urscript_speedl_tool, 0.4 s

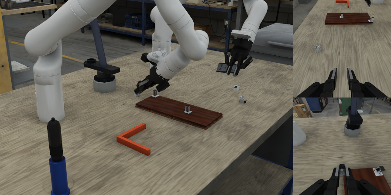R -18 487 1259, -59 67 46, 65 4 76, 12. L 384 486 1496, -40 77 -50, -78 0 62, 25. Camera 571, 0 38 92, 100 -1 0

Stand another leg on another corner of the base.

speedl(in_tool([-0.052, 0.021, 0.047, 0.02, 0.00, -0.14]), a=5) # right
rq_move(255) # right
speedl(in_tool([-0.106, -0.056, -0.026, 0.01, 0.49, 0.00]), a=5) # left
rq_move(181) # left
